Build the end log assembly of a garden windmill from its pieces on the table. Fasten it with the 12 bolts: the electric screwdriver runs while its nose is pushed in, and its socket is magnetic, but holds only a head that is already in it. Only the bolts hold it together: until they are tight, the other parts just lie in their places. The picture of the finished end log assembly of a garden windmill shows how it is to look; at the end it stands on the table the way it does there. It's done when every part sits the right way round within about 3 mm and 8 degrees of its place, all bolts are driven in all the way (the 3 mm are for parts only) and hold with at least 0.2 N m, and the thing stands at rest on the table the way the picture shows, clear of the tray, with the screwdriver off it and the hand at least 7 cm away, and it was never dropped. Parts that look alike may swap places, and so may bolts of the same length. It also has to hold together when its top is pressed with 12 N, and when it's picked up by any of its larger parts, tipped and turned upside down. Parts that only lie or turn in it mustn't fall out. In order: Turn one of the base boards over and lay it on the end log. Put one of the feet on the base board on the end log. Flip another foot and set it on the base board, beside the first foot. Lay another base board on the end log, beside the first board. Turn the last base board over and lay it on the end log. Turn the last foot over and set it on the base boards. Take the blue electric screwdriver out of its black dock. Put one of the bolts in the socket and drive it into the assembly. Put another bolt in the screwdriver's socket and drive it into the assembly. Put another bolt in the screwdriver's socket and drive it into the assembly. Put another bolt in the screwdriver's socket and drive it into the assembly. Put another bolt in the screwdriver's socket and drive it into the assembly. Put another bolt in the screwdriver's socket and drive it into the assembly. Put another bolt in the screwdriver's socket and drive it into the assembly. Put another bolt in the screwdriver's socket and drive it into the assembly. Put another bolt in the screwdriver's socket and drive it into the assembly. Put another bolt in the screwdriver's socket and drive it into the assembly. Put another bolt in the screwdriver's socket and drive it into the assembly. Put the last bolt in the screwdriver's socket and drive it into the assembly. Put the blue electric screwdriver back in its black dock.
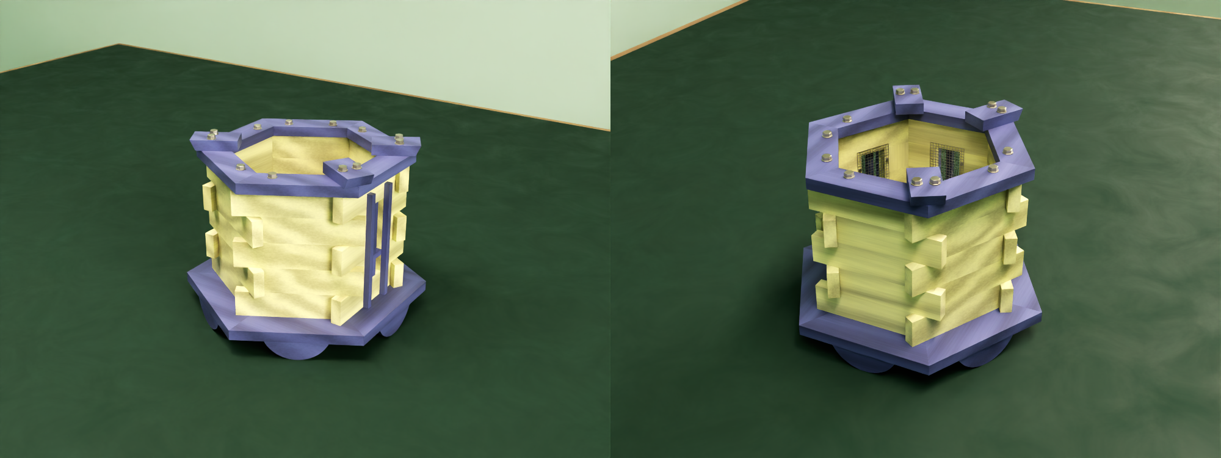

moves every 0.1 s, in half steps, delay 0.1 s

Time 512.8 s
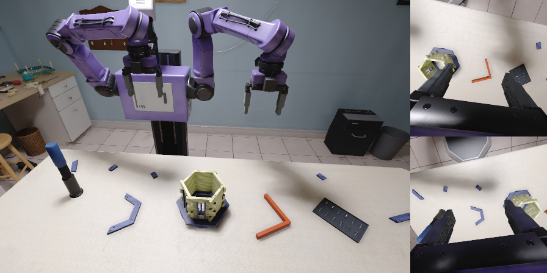C534 R449567416500600501600500491094e373524451 L547571397500600500600500493094e498513465

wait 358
R500500500500500500460
R498504498500504500460
R497510493500508500460
R496522487500516500500
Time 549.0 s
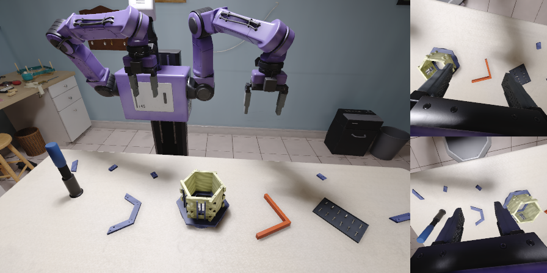C534 R449567416500600501600500491054e373524450 L547571397500600500600500493094e498513465

R493534481500526500500
R490550474500538500500
R487562466500548498500
R484576459500556498500
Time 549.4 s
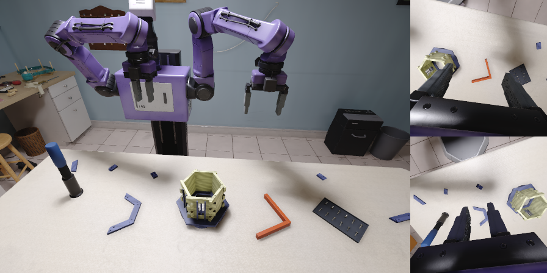C534 R448572413500600501598500478033e372525449 L547571397500600500600500493094e498513465

R483584453500562498500
R479592450500568500500
R478594448500570500500
R476594448500570498500e490528472
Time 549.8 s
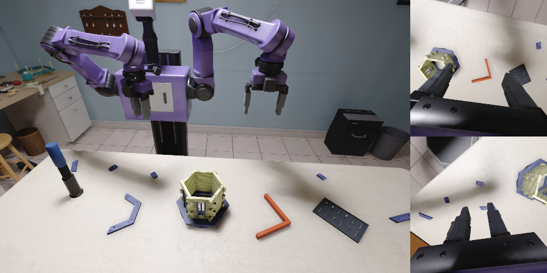C534 R445585406501600502585500447033e370530444 L547571397500600500600500493094e498513465

R478594446498570498500
R480594448498570498500
R481594451500570498500
R482592449500570498500
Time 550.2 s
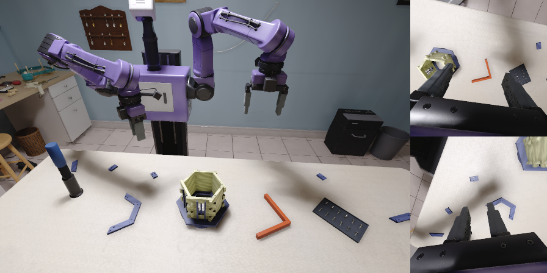C534 R441601397502600501557499418033e368535439 L547571397500600500600500493094e498513465

R482590447500572498500
R480590446500572500500
R480590446500570500500
R480592446500570498500
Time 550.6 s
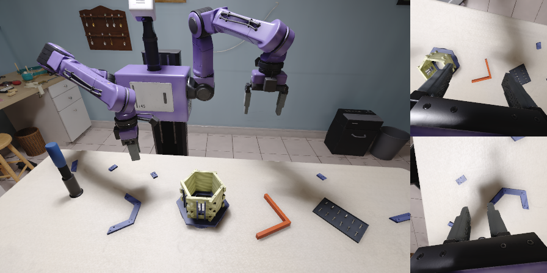C534 R438616388503600501519500402033e369541433 L547571397500600500600500493094e498513465

R482594445500570498500
R482592447500568498500
R483588449500566498500e518546474
R484578457500558498500
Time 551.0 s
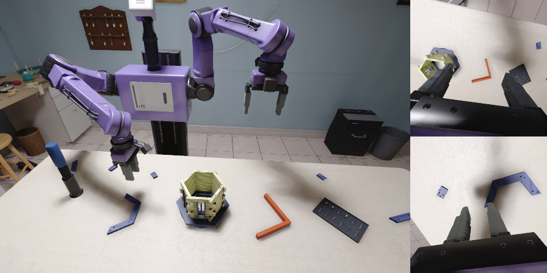C534 R435632379504600500479501402033e371550428 L547571397500600500600500493094e498513465

R485566465500552498500
R488548474500538500500
R489534482498526500500
R494518489498514500500
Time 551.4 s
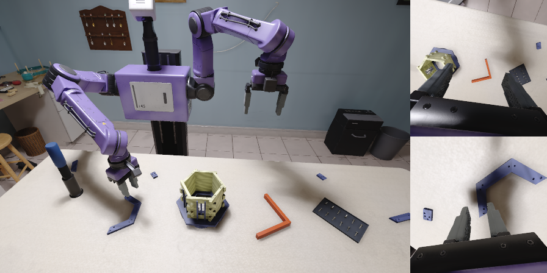C534 R432644373504600500450502413033e373556425 L547571397500600500600500493094e498512465

hold
hold
hold
hold
hold
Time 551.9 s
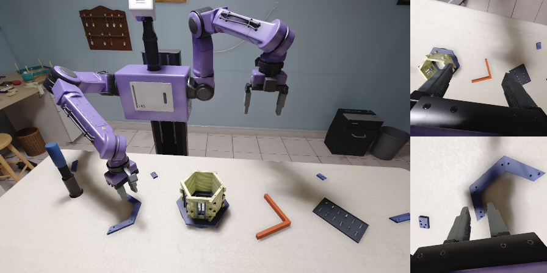C534 R431646371504600499445501417033e373558424 L547571397500600500600500493094e498512465

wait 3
R500502502
R502512502
R502522502
R502534502
R500540502
R502538502
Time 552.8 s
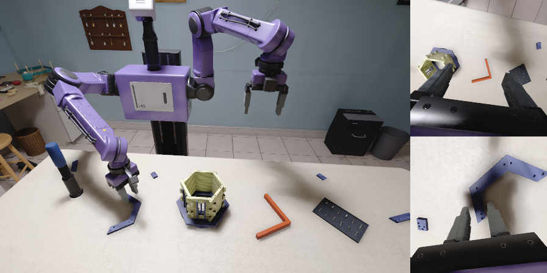C534 R432649372504600499445501417033e373559424 L547571397500600500600500493094e498513465

R501530504
hold
R500506502
hold
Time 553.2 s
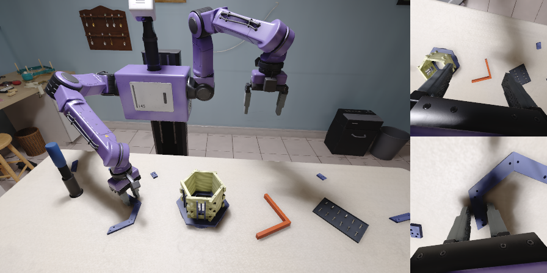C534 R432654372504600499445501417033e374562423 L547571397500600500600500493094e498512465

hold
R498500500500500500467
hold
R500500500
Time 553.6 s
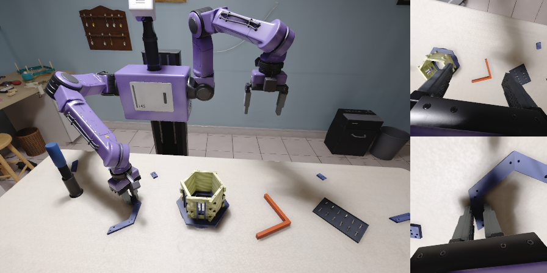C534 R431654372504600499445501417019e374562423 L547571397500600500600500493094e498513465

hold
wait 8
R500498502 L496500499500500502460
R500494502 L490500500501498504460e495502495
R499482504501502496500 L476504498502496512460e491504491
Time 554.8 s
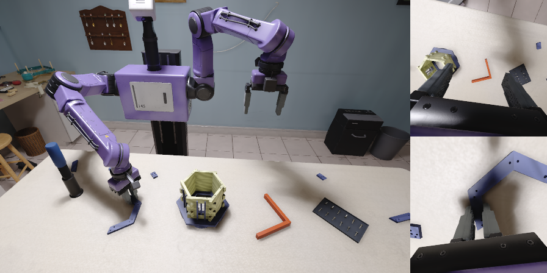C534 R432654372504600499445501417019e374562423 L547571397500600500600500493082e498512465

R503464509500504490500 L458508498503494519479e486506486
R505440519501510480500 L436512494504492529500e485506481
R507418535501516466500 L416512495504490539500e481506481
R507400550501520454500 L397514497507488550500e481508477
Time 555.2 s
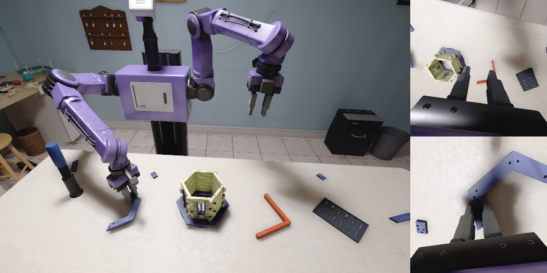C534 R432650373509600498443504418019e370559424 L541572396491600501599509495033e496513463

R503390557502524444500 L382516494507486558500e489508480
R503382559505524440500 L372516493511484562500
R505376557509526439500 L366516492512484565500e511502492
R508376556511524439500 L365516494514484567500e519500495
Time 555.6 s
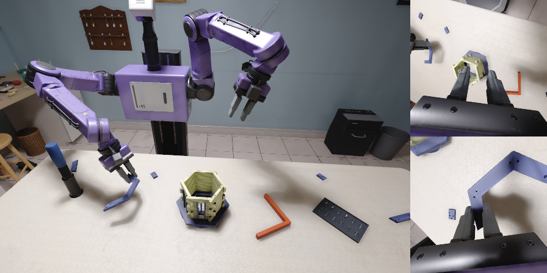C534 R433633382536593496437521425019e350554432 L524575395463593503593537504033e494514460

R508378556512524437500 L367514494516484567500
R504382555514522437500 L370514492518486567500e541500496
R502386555516520436500 L372510491518488567500
R502386555518516438500 L372510491520488568500e549506483
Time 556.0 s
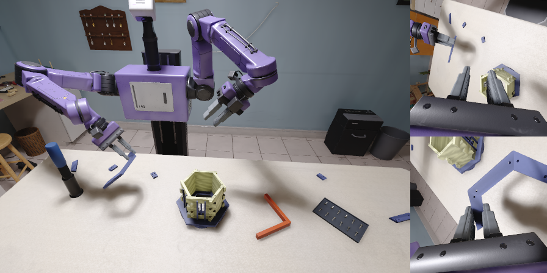C534 R434613391565576494439547436019e331557442 L502578394431572505572568516033e498514459

R500388555517514440500 L370510490520490568500
R500394553516512446500 L368510492522490568500e543516468
R501408547515510454500 L371508495522492566500
R502426537512508463500 L376508493522494566500e542530448
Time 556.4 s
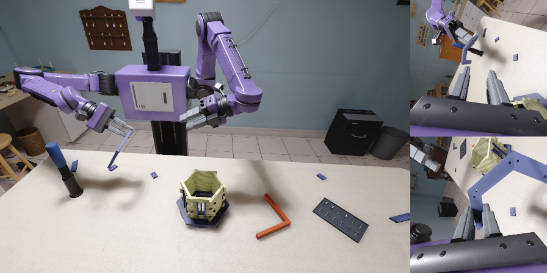C534 R435594400586551493454571447019e319565453 L481580392409541507541587528033e505516456

R502446525508504473500 L380510492522496566500
R502466514507502483500 L384510488523498564500
R501484506 L388508489523498562500
L398506491522500556500
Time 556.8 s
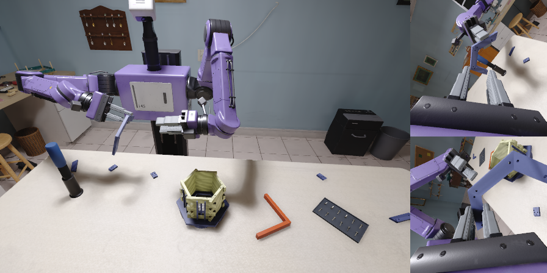C534 R435584406593535492465581453019e315569458 L461582391400504508507591540033e512522446

L410506494519500549500
L428506495514500541500
L450504496510500530500
L470502495506500517500
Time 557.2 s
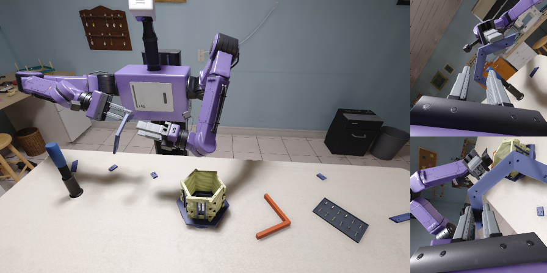C534 R435583406594534493467582454019e315569458 L445584389404474507481585550033e517532434

L486500498503500509500
Le493504495
L498500500
hold
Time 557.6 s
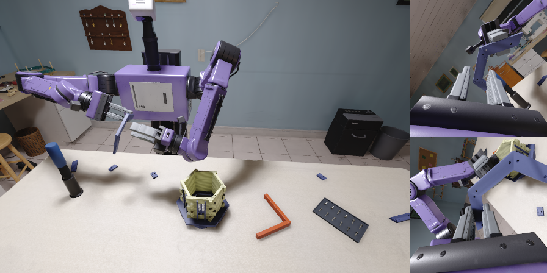C534 R435583406594534493467582454019e315569458 L442584389406466507474582552033e518536430

hold
hold
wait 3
L496498501
L487498504
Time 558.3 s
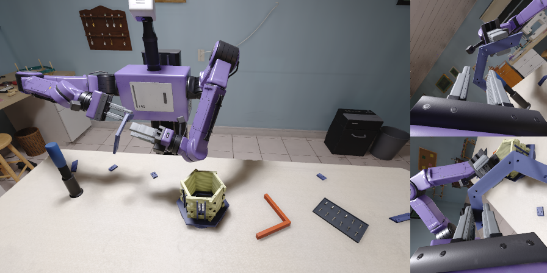C534 R435583406594534493467582454019e315569458 L442584388406466507474582552033e517536430

L475494506
L464492509502498502500
L462490508
L465490507
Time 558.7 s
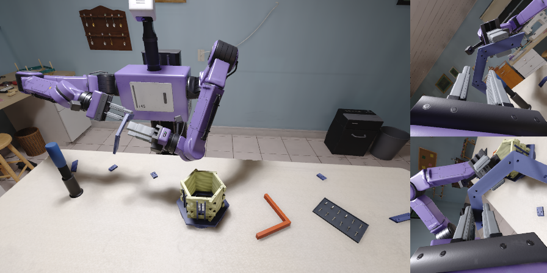C534 R435583406594534493467582454019e315569458 L438583389406466507474581552033e515536430

L475492504
L486494502
hold
hold
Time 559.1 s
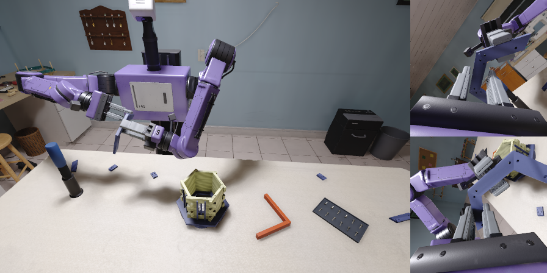C534 R435583406594534493467582454019e315569458 L433582390406465506473581552033e513535430

L500498500500500500467
hold
hold
L500500502
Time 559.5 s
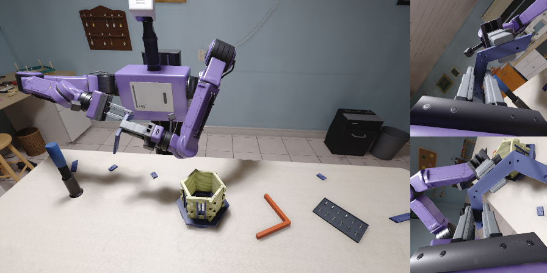C534 R435583406594534493467582454019e315569458 L433582390406465505473581552020e513535430

hold
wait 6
R500500500498502500514
hold
hold
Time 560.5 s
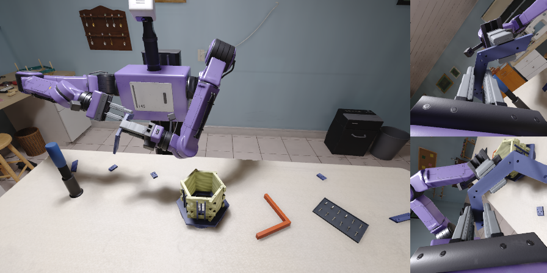C534 R435583406594534493466582454033e315569458 L433582390406465505473581552020e513535430

hold
hold
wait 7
Le531514497
Le564532494
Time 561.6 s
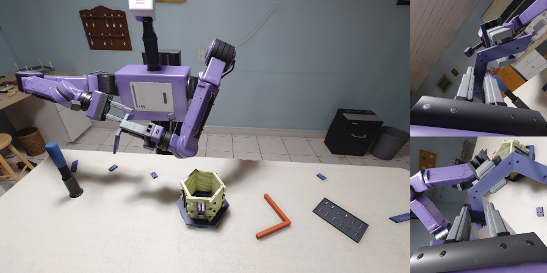C534 R435583406594534492466582453033e315569458 L433582390406465506473581552020e513535430

Le592550492
Le600562495
Le598570497
Le593578500
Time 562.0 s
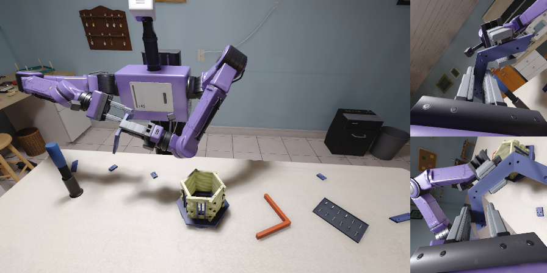C534 R435583406594534492466582453033e315569458 L433582390407465506473581552020e525542429

Le585584501
Le576590504
Le566590506
R498498500 L504500501e549574508
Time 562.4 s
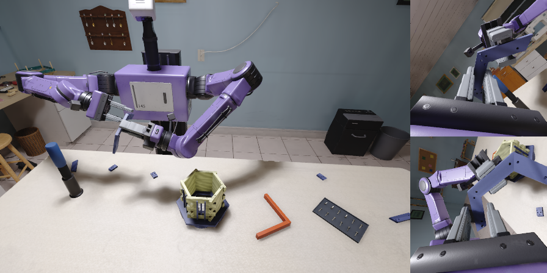C534 R435583406594534492466582453033e315569458 L433582390407465506473581552020e540555429

R492496501 L506500501
R478492501 L508502499
R465488503 L510504498499500496500e511508508
R455484501 L517508493498500488500
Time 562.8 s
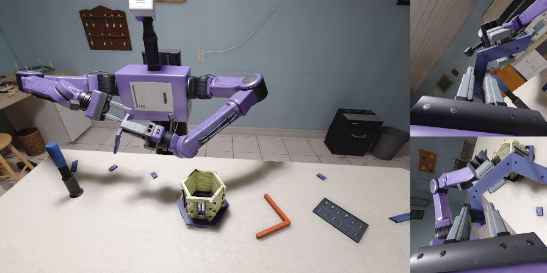C534 R434583406594534492466582453033e314569459 L434582390406465506473581552020e546564430

R455482501 L526512488497500477500
R464484501 L535514481498500463500
R473488502 L542518476497500451500
R484494502 L545520468495500441500
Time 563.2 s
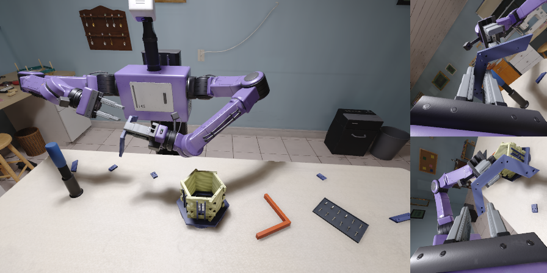C534 R427580406594534492466582453033e311571464 L438583388403475506482584551020e549562434

L548524463496500435500
L551528459496500433500
L553530459496500433500
L557534460494500434500e444414522
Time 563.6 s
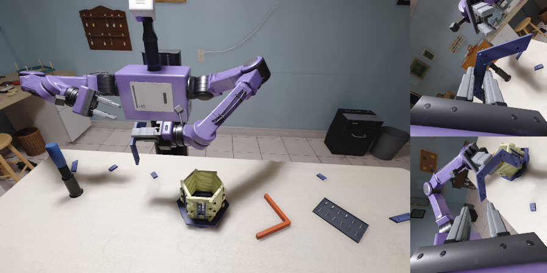C534 R425579406594534492466582453033e311571465 L445587383401510506512586550020e547549440

L559536460494500434500
L561538461494500432500
L560538463496500433500
L562540463496500433500
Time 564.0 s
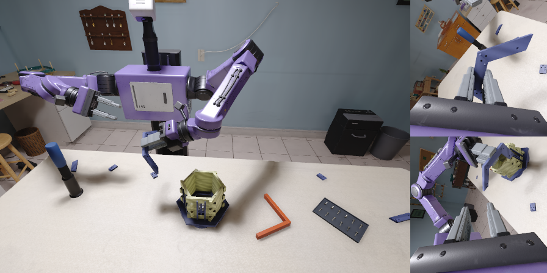C534 R425579406594534492466582453033e311571465 L455592376411545505542577547020e538536443

L562544463496500433500
L564546463494500432500
L564548463494500432500
L566550466496502435500
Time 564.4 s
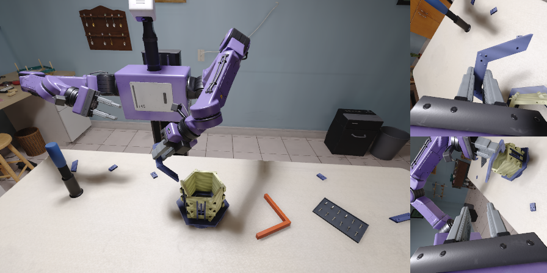C534 R425579406594534492466582453033e311571465 L465599370434575504568557546020e525528443

L568552466496502435500
L566554466496502435500
L562554465495500437500
L551552469497500443500
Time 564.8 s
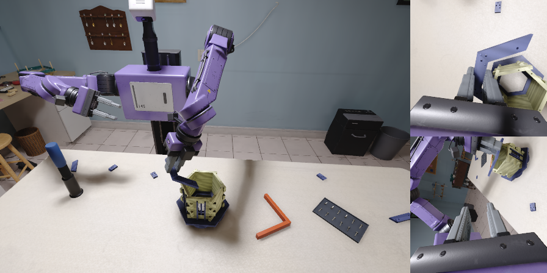C534 R425579406594534492466582453033e311571465 L476607364466594502584530545020e511525440

L542550474497500451500
L531546482498502463500
L522544489500502476500
L513536496
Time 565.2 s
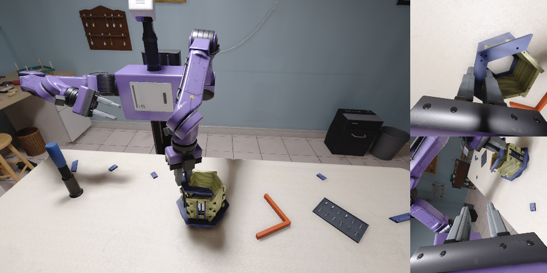C534 R425579406594534492466582453033e311571465 L484615359495600500589505545020e498528436

L506526501501500494500
L500516502
hold
hold
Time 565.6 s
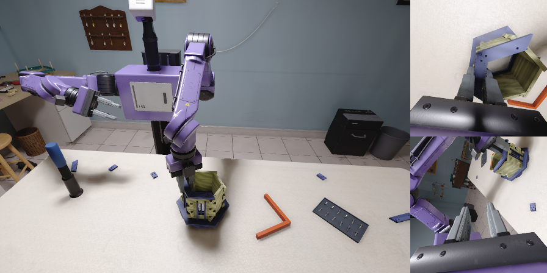C534 R425579406594534492466582453033e311571465 L486619359501600500590499544020e495529435

hold
hold
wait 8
L500502498498500502500
L498506498
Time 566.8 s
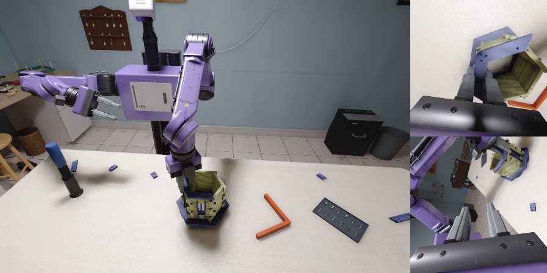C534 R425579406594534492466582453033e311571465 L485620359501600500590499544020e495530434

L498508498
L498510498
L500508498
L502508498
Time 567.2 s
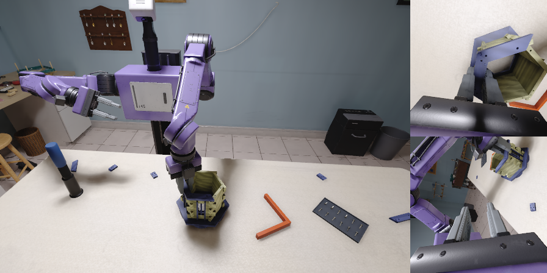C534 R425579406594534492466582453033e311571465 L485621358500600499590500544020e495530434

hold
L502504500
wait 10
L500502500
L500502500500500500515
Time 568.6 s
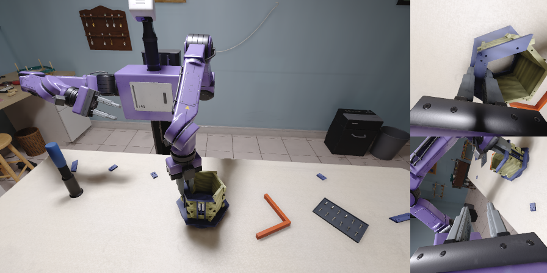C534 R425579406594534492466582453033e311571465 L485622358500600499590500544020e495530434

L500500500500500500510
L500500500
hold
hold
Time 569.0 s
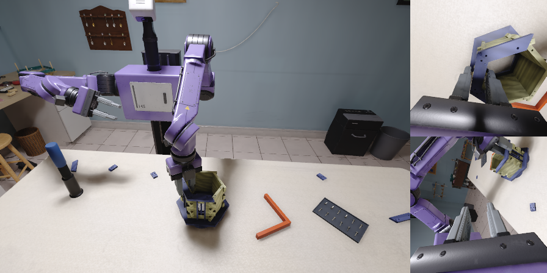C534 R425579406594534492466582453033e311571465 L485622358500600499590500544030e495530434

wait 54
L500498500
L500492502
L502482500
L506468501
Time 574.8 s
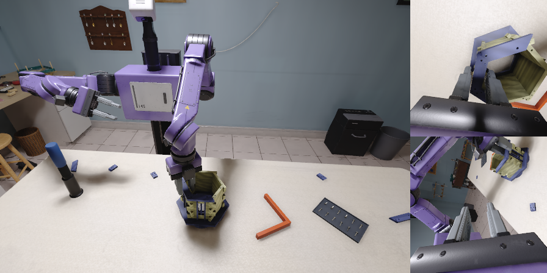C534 R425579406594534492466582453033e311571465 L485621358500600499590500544030e495530434

L516458500500500500504
L538456502
L564460502
L592468504
